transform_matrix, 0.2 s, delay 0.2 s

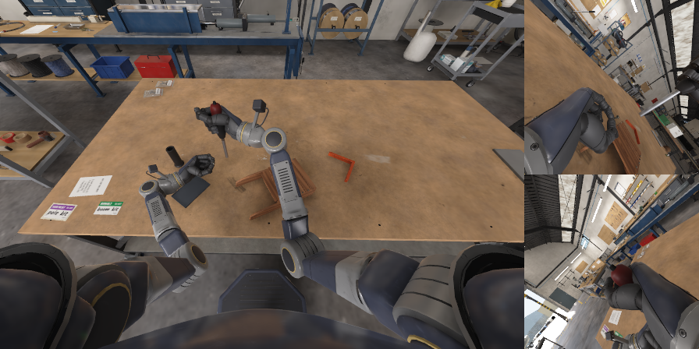R 509 193 384, -24 97 1, 97 23 5, 0, tips 35 65 102, 20 39 67, 5 38 67, -9 33 62, -22 31 60. L 523 179 167, -1 -100 -1, -100 1 0, 0, tips 17 -41 105, 19 -53 107, 7 -45 63, -10 -43 56, -22 -42 51. Base. Head 0 55. Camera 106 1 699, 57 0 -82, 0 -100 0
right matrix: -0.049 0.971 -0.235 0.509 -0.025 0.234 0.972 0.193 0.998 0.054 0.013 0.384; gripper: 0.000; thumb: 0.035 0.065 0.102; index: 0.020 0.039 0.067; middle: 0.005 0.038 0.067; ring: -0.009 0.033 0.062; little: -0.022 0.031 0.060
left matrix: 0.004 -1.000 -0.006 0.523 -0.010 0.006 -1.000 0.179 1.000 0.005 -0.010 0.167; gripper: 0.000; thumb: 0.017 -0.041 0.105; index: 0.019 -0.053 0.107; middle: 0.007 -0.045 0.063; ring: -0.010 -0.043 0.056; little: -0.022 -0.042 0.051
base: 0.000 0.000 0.000
head: -0.001 0.958

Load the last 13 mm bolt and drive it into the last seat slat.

right matrix: -0.055 0.971 -0.233 0.505 -0.020 0.232 0.973 0.217 0.998 0.058 0.007 0.377; thumb: 0.034 0.067 0.101; index: 0.021 0.046 0.057; middle: 0.005 0.045 0.058; ring: -0.010 0.042 0.055; little: -0.022 0.041 0.047
left matrix: 0.005 -1.000 -0.006 0.521 0.161 0.007 -0.987 0.157 0.987 0.004 0.161 0.169; gripper: 0.001; thumb: 0.018 -0.044 0.104; index: 0.020 -0.050 0.105; middle: 0.007 -0.044 0.063; ring: -0.010 -0.044 0.056; little: -0.021 -0.041 0.051
